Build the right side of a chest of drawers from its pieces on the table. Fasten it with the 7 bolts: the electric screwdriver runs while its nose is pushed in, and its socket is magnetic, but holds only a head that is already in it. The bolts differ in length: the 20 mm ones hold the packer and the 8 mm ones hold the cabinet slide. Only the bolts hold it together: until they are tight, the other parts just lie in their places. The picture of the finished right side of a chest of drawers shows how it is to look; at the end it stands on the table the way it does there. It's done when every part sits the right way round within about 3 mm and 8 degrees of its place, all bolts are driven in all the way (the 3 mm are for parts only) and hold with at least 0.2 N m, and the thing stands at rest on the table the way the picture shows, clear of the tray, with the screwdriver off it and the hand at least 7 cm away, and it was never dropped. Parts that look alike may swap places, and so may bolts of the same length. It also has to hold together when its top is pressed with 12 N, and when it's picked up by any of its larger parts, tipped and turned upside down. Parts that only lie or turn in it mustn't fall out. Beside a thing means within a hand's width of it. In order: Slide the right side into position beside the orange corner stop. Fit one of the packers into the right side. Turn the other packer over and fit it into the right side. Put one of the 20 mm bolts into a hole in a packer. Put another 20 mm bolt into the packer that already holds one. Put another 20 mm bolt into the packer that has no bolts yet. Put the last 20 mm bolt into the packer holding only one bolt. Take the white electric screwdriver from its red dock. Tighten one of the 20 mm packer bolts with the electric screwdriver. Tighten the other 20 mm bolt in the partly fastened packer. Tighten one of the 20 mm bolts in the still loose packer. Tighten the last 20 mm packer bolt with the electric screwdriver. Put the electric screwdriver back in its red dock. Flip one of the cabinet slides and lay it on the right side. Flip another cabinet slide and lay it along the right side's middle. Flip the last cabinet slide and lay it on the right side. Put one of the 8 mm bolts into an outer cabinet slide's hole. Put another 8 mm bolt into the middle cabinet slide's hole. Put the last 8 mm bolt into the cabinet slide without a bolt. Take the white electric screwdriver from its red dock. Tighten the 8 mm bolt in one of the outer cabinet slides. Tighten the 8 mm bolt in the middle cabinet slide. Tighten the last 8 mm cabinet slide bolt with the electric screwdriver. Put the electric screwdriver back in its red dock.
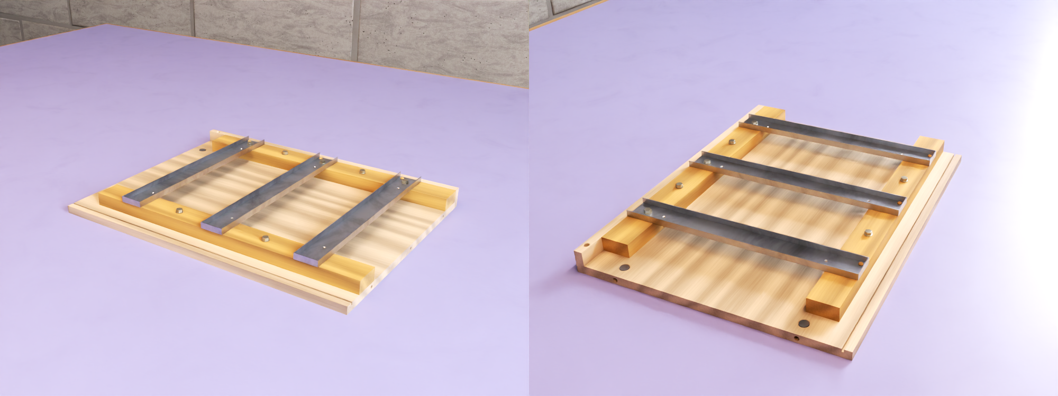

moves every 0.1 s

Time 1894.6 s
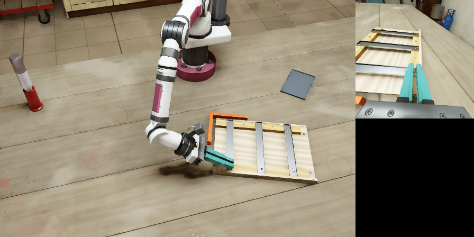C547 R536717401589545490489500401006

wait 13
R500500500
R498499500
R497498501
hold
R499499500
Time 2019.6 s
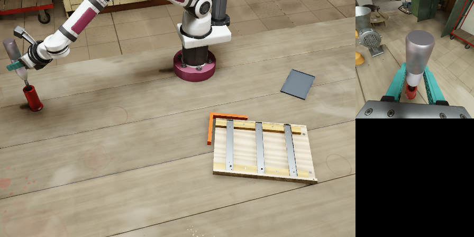C547 R360675474423552536542500591036

R505461496497501500500
R513467494495502500500
R523477489490505499500
R533488485486507498500
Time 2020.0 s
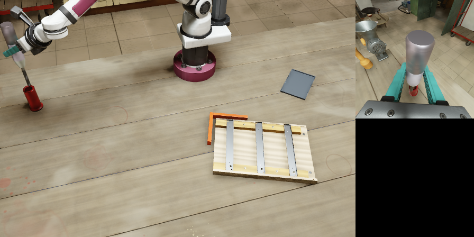C547 R366662471424556534545507589036

R543497482482509497500
R550503481480511495500
R553507480479512494500
R554509481479513494500
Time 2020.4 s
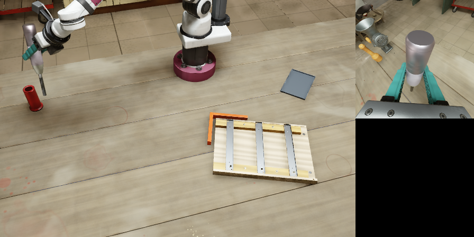C547 R385662463431568526557528577036

R555509483480514494500
R555508485481514493500
R556509484482515492500
R556510483483516491500
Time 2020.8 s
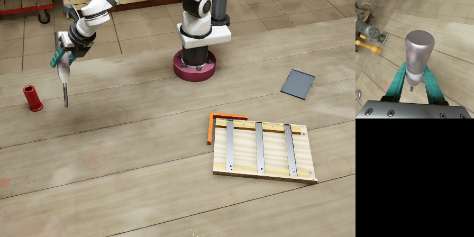C547 R408666457442579518573541554036

R555511483484517490500
R555511484484518490500
R555511485485519490500
R555512486486519489500
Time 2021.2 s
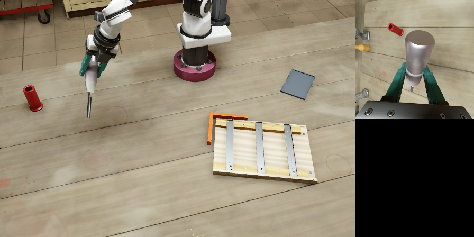C547 R431670450456589511588540525036

R556512486486520489500
R556512485487521488500
R557511484489522488500
R557510484491522487500
